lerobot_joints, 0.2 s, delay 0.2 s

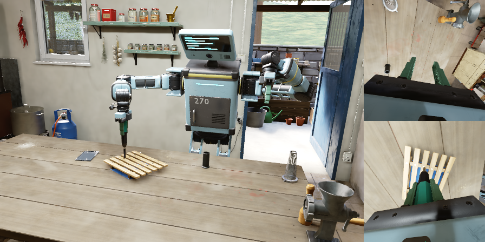R joints 105 69 -92 98 -91 85 123, 467 -425 202, -1 1 -100, -100 6 1, 29. L joints 108 63 -53 117 -94 107 140, 456 332 441, 42 0 -91, 91 0 42, 44. Torso joints 467. Base. Camera 1877 245 691, -94 -22 -26, -24 97 3
{"right_j1.pos": 105.5, "right_j2.pos": 69.0, "right_j3.pos": -92.2, "right_j4.pos": 98.1, "right_j5.pos": -91.0, "right_j6.pos": 85.0, "right_j7.pos": 122.8, "right_grip.pos": 27, "left_j1.pos": 107.7, "left_j2.pos": 62.9, "left_j3.pos": -53.3, "left_j4.pos": 117.4, "left_j5.pos": -94.2, "left_j6.pos": 106.9, "left_j7.pos": 140.0, "left_grip.pos": 40, "t1.pos": 466.9, "forward.pos": 0.0, "left.pos": 0.0, "turn_left.pos": 0.0}

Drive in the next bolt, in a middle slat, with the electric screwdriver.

{"right_j1.pos": 104.9, "right_j2.pos": 69.1, "right_j3.pos": -92.6, "right_j4.pos": 98.2, "right_j5.pos": -92.1, "right_j6.pos": 83.9, "right_j7.pos": 123.0, "right_grip.pos": 0, "left_j1.pos": 107.8, "left_j2.pos": 62.6, "left_j3.pos": -53.4, "left_j4.pos": 117.1, "left_j5.pos": -94.3, "left_j6.pos": 107.0, "left_j7.pos": 140.0, "left_grip.pos": 40, "t1.pos": 466.4, "forward.pos": 0.1, "left.pos": -0.1, "turn_left.pos": 0.0}
